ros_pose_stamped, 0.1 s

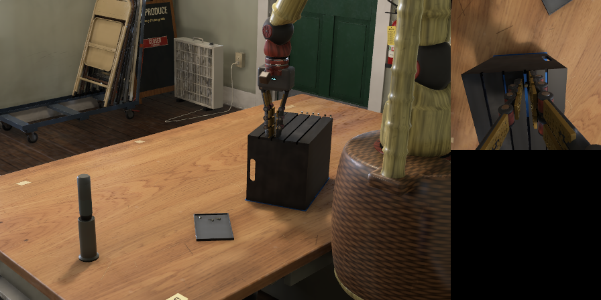R 482 -30 219, 0 0 -100, 93 37 0, 11. Base. Camera -644 1264 778, 67 -66 -34, -70 -72 1
pose: {position: {x: 0.4822, y: -0.0297, z: 0.2189}, orientation: {x: -0.559, y: -0.829, z: 0.001, w: 0.001}}
gripper: {position: 0.0110}
base: {forward: 0.0000, left: 0.0000, turn_left: 0.000}

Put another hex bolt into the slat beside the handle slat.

pose: {position: {x: 0.4837, y: -0.0338, z: 0.2204}, orientation: {x: -0.560, y: -0.829, z: 0.000, w: 0.001}}
